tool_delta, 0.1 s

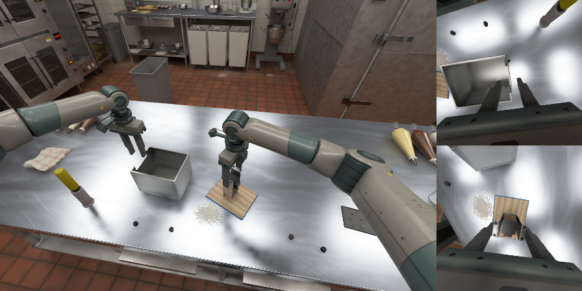R 57 609 457, 1 100 0, 58 0 81, 82. L -342 574 555, 0 100 0, -97 0 26, 44. Camera 751, 0 69 72, 100 0 0

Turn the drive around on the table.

R500500489501501521490 L501500499500500500500
